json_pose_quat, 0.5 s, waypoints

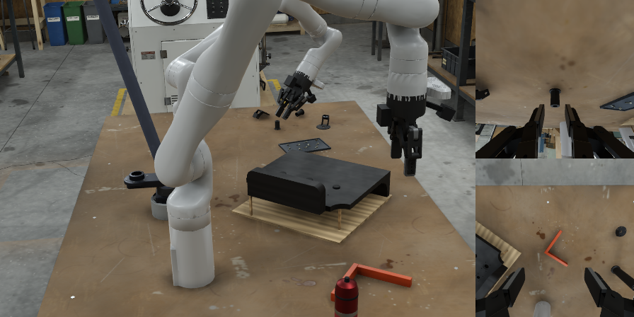R 499 -401 282, 0 0 -100, 0 -100 0, 85. L 392 607 58, -56 -31 -77, 49 -87 0, 32. Camera 100 -1606 814, 5 92 -38, 100 -7 -4
{"right": {"position": [0.499, -0.401, 0.282], "rotation": [0.001, 1.000, -0.001, 0.000], "gripper": 0.085}, "left": {"position": [0.392, 0.607, 0.058], "rotation": [0.086, 0.909, 0.238, -0.332], "gripper": 0.032}}

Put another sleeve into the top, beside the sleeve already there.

{"left": {"position": [0.376, 0.598, 0.037], "rotation": [0.087, 0.909, 0.238, -0.331]}}
